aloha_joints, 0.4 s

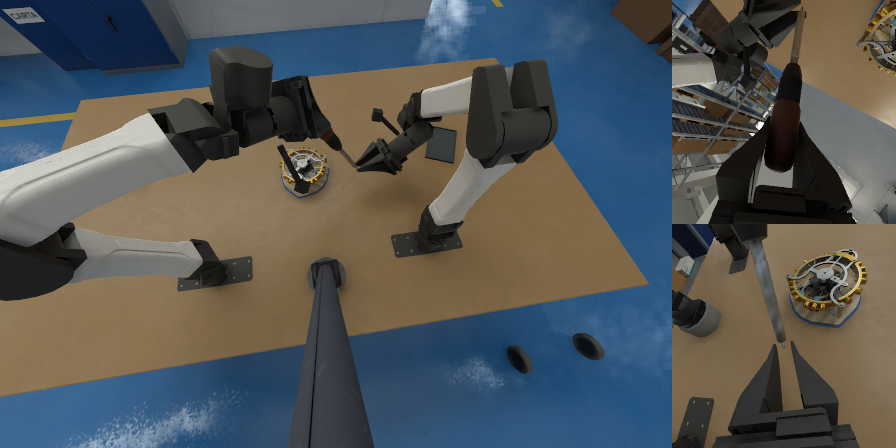R joints 1 6 128 61 38 78, 276 -134 105, -18 79 -59, 98 15 -10, 18. L joints 59 -19 115 17 102 34, 276 -34 258, 64 -66 -39, 50 75 -44, 34. Camera -103 -9 621, 38 -6 -92, -15 -99 0
[1.026, -0.324, 2.001, 0.300, 1.781, 0.587, 0.46, 0.023, 0.103, 2.231, 1.070, 0.655, 1.367, 0.25]

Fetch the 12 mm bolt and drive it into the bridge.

[1.023, -0.324, 1.983, 0.329, 1.777, 0.571, 0.32, 0.023, 0.103, 2.231, 1.073, 0.655, 1.367, 0.25]
